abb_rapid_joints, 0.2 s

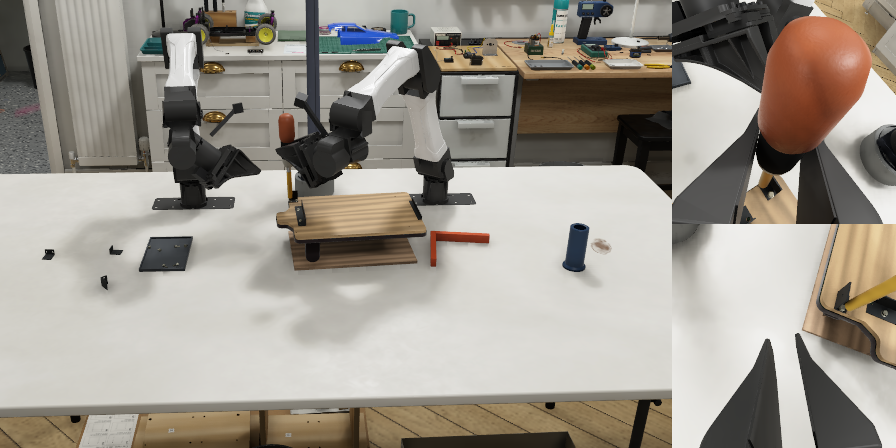R joints 4 -20 135 67 43 54, 193 -140 142, -8 73 -68, 79 46 40, 17. L joints 38 24 85 72 26 93, 248 -69 215, -56 -70 -44, -80 60 7, 29. Camera 1876 -40 835, -90 5 -44, 5 100 0
T_ROB_R: MoveAbsJ [4.5,-20.2,135.0,67.3,42.8,54.2], vmax, fine, tool0;
T_ROB_R: g_MoveTo 16.7;
T_ROB_L: MoveAbsJ [38.4,23.5,85.3,72.2,26.0,93.0], vmax, fine, tool0;
T_ROB_L: g_MoveTo 29.5;

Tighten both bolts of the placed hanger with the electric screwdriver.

T_ROB_R: MoveAbsJ [4.5,-20.2,135.2,66.7,42.6,53.0], vmax, fine, tool0;
T_ROB_R: g_MoveTo 17.3;
T_ROB_L: MoveAbsJ [38.4,23.9,85.3,72.2,26.0,93.0], vmax, fine, tool0;
T_ROB_L: g_MoveTo 19.4;
